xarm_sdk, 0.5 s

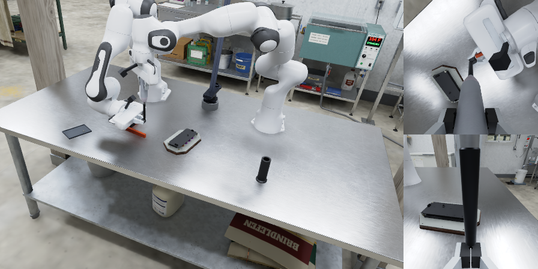R 487 -170 106, 0 99 -14, 100 0 0, 1. L 485 -160 291, 2 0 -100, -57 -82 -1, 32. Camera 1554 472 842, -80 -26 -54, -36 93 8
right.set_servo_cartesian([486.6, -170.0, 106.4, 178.5, -82.0, 91.6])
right.set_gripper_position(14)
left.set_servo_cartesian([485.1, -160.0, 291.0, -179.7, -0.8, -34.9])
left.set_gripper_position(339)

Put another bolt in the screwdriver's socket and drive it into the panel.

right.set_servo_cartesian([486.8, -169.9, 108.0, 178.4, -82.2, 91.7])
right.set_gripper_position(0)
left.set_servo_cartesian([485.5, -159.8, 294.8, -179.8, -0.8, -34.9])
left.set_gripper_position(0)
